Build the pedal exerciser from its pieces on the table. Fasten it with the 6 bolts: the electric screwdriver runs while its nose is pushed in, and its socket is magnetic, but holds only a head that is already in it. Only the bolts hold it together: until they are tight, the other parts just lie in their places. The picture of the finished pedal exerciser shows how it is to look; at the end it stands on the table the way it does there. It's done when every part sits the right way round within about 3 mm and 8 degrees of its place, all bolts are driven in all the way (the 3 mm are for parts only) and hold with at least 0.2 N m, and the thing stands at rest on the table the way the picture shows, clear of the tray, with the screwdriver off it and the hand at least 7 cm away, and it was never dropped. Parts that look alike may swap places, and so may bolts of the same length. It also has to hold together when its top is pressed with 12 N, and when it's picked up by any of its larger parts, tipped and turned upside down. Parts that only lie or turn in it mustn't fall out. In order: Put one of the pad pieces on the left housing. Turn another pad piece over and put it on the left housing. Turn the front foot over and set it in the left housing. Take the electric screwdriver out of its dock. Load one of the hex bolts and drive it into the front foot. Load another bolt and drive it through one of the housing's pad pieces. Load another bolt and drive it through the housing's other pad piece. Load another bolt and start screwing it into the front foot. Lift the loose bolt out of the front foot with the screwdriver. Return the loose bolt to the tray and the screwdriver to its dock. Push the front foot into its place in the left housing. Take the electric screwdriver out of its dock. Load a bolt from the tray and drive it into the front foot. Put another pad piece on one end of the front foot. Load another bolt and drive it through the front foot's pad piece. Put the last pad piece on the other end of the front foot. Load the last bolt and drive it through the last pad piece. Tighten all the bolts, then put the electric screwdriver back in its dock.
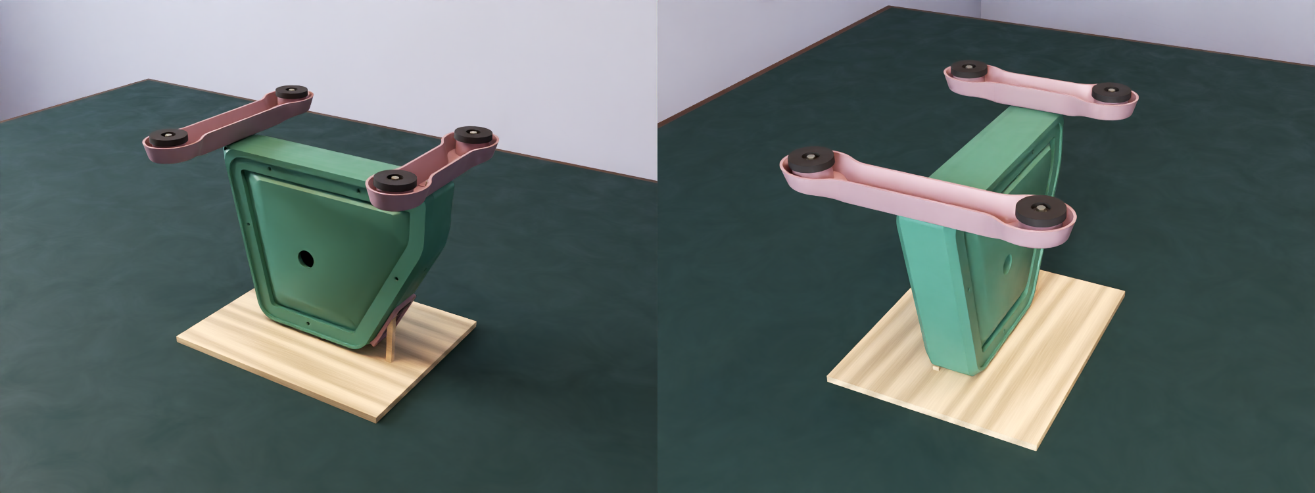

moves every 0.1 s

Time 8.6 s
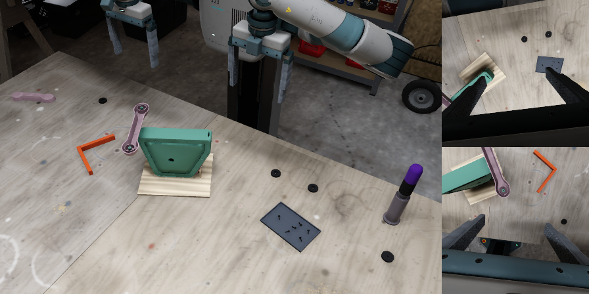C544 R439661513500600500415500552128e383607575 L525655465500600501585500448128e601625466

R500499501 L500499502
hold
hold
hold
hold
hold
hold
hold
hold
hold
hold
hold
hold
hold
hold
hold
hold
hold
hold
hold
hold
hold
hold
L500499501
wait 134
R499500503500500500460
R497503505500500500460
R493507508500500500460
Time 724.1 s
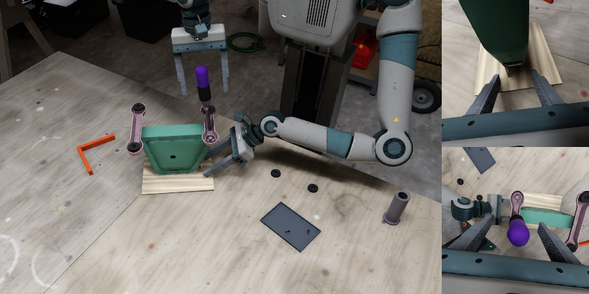C544 R492661474509599491400508495100e429604542 L489738476423563494492500600066e623697458

hold
hold
hold
hold
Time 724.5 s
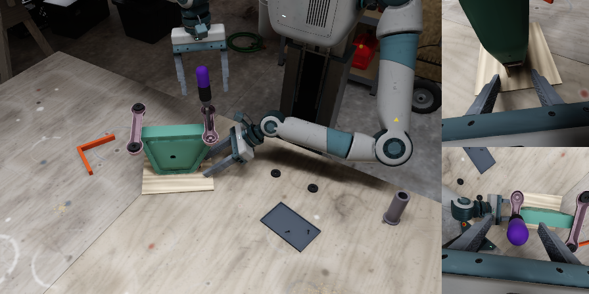C544 R492661474509599491400508495100e429604542 L489738476423563494492500600066e623697458

hold
hold
hold
hold
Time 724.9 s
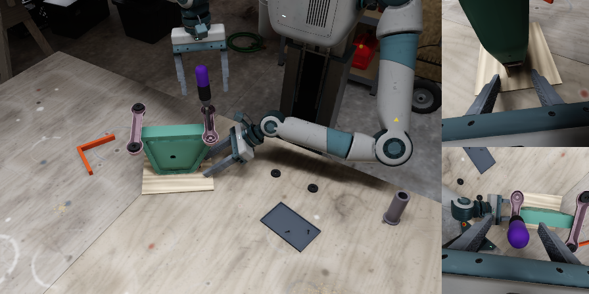C544 R492661474509599491400508495100e429604542 L489738476423563494492500600066e623697458

hold
hold
hold
hold
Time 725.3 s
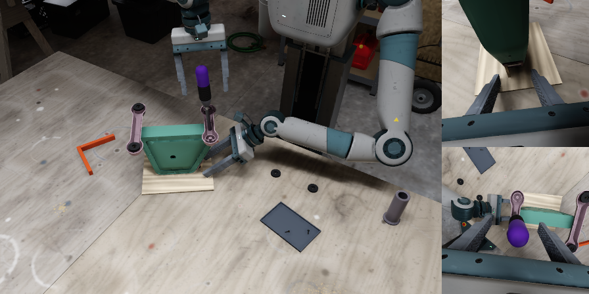C544 R492661474509599491400508495100e429604542 L489738476423563494492500600066e623697458

hold
hold
hold
hold
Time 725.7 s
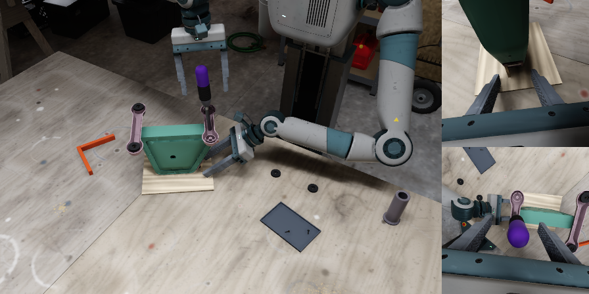C544 R492661474509599491400508495100e429604542 L489738476423563494492500600066e623697458

hold
hold
hold
hold
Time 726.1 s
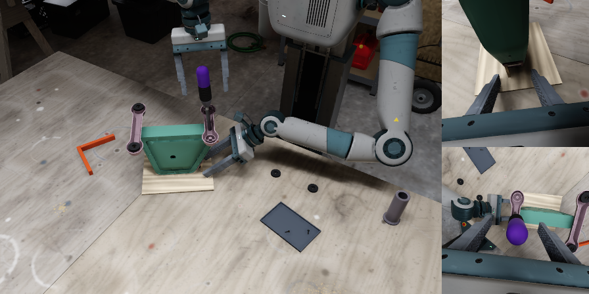C544 R492661474509599491400508495100e429604542 L489738476423563494492500600066e623697458

hold
hold
hold
hold
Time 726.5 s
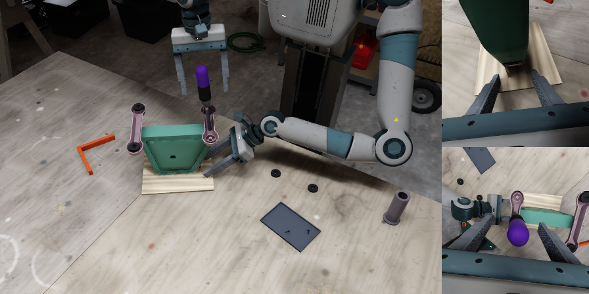C544 R492661474509599491400508495100e429604542 L489738476423563494492500600066e623697458

hold
hold
hold
hold
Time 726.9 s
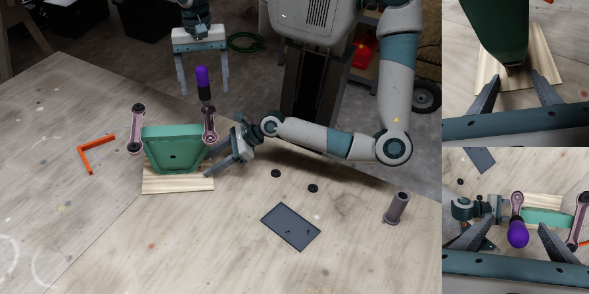C544 R492661474509599491400508495100e429604542 L489738476423563494492500600066e623697458

hold
hold
hold
hold
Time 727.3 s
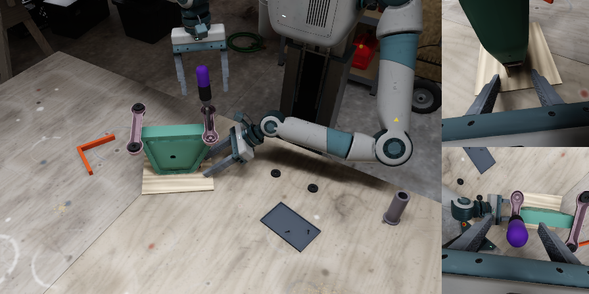C544 R492661474509599491400508495100e429604542 L489738476423563494492500600066e623697458

hold
hold
hold
hold
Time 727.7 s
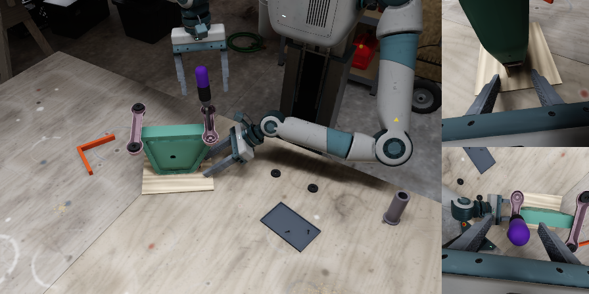C544 R492661474509599491400508495100e429604542 L489738476423563494492500600066e623697458

hold
hold
hold
hold
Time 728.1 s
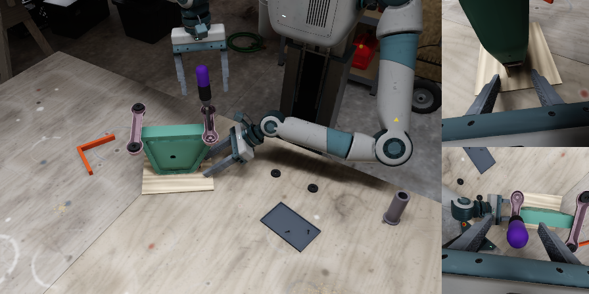C544 R492661474509599491400508495100e429604542 L489738476423563494492500600066e623697458

hold
hold
hold
hold
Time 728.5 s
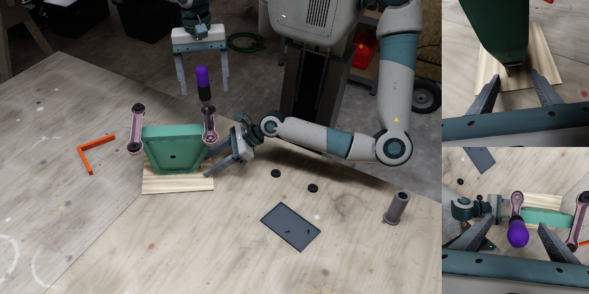C544 R492661474509599491400508495100e429604542 L489738476423563494492500600066e623697458

hold
hold
hold
hold
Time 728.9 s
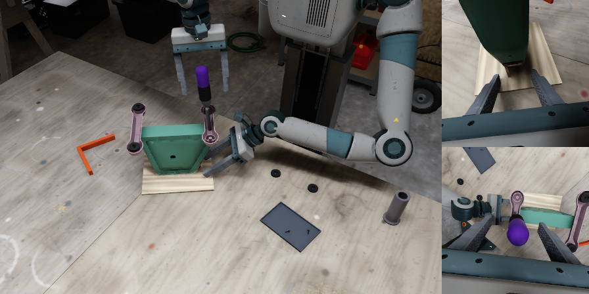C544 R492661474509599491400508495100e429604542 L489738476423563494492500600066e623697458

hold
hold
hold
hold
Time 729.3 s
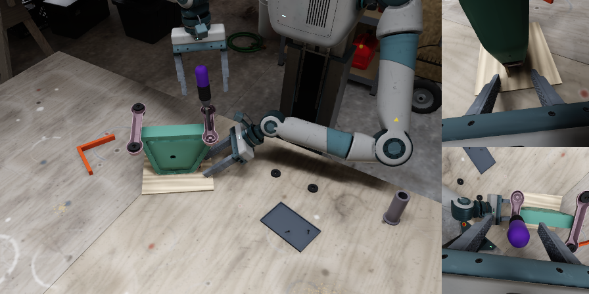C544 R492661474509599491400508495100e429604542 L489738476423563494492500600066e623697458

hold
hold
hold
hold
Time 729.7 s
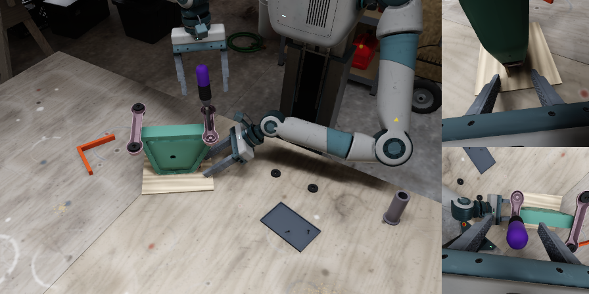C544 R492661474509599491400508495100e429604542 L489738476423563494492500600066e623697458

hold
hold
hold
hold
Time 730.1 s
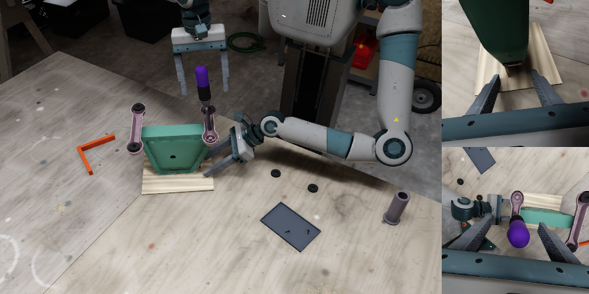C544 R492661474509599491400508495100e429604542 L489738476423563494492500600066e623697458

hold
hold
hold
hold
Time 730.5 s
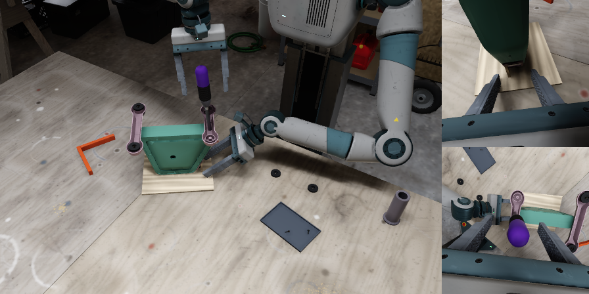C544 R492661474509599491400508495100e429604542 L489738476423563494492500600066e623697458

hold
hold
hold
hold
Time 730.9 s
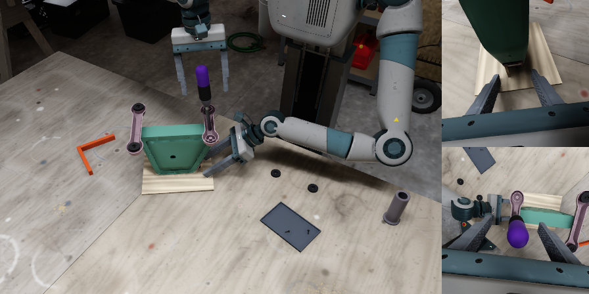C544 R492661474509599491400508495100e429604542 L489738476423563494492500600066e623697458

hold
hold
hold
hold
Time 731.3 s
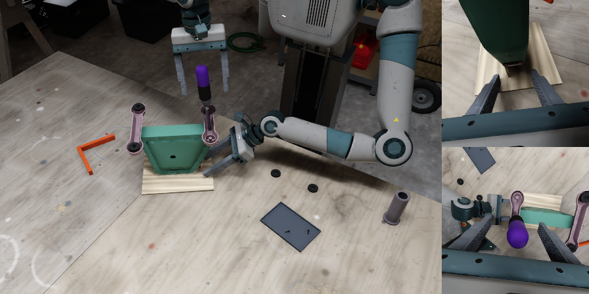C544 R492661474509599491400508495100e429604542 L489738476423563494492500600066e623697458

hold
hold
hold
hold
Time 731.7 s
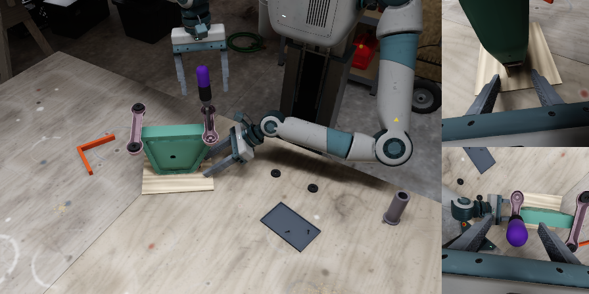C544 R492661474509599491400508495100e429604542 L489738476423563494492500600066e623697458

hold
hold
hold
hold
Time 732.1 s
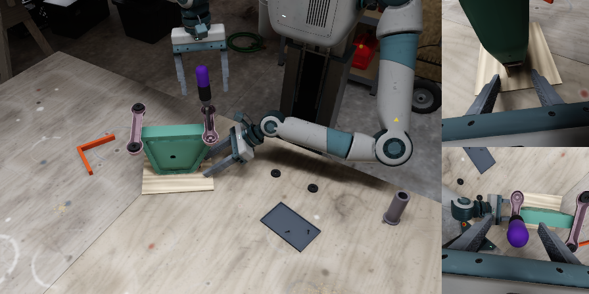C544 R492661474509599491400508495100e429604542 L489738476423563494492500600066e623697458

hold
hold
hold
hold
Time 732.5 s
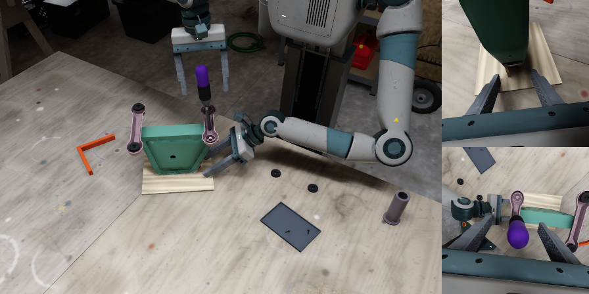C544 R492661474509599491400508495100e429604542 L489738476423563494492500600066e623697458

hold
hold
L502506500
L502507500
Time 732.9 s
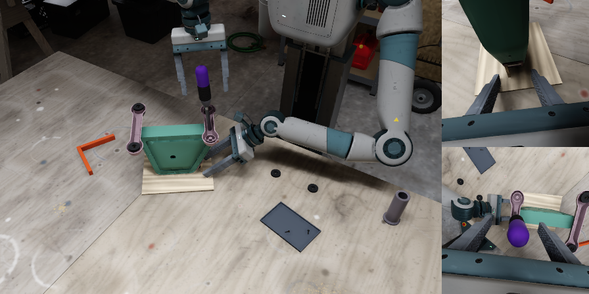C544 R492661474509599491400508495100e429604542 L489738476423563494492500600066e623697458

L501508500
L501509500
hold
hold
